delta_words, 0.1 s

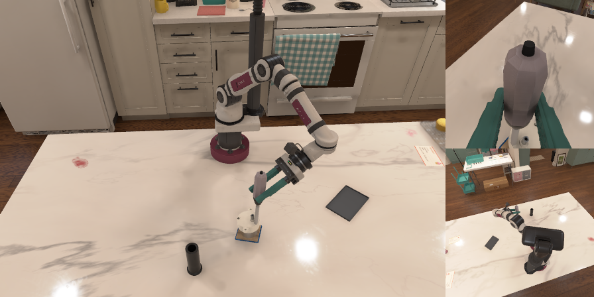R 83 721 657, -80 51 -32, -37 0 93, 32. Camera 964, -1 64 77, 100 2 0

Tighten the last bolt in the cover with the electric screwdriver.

R up 1 tipaway 0 close 31
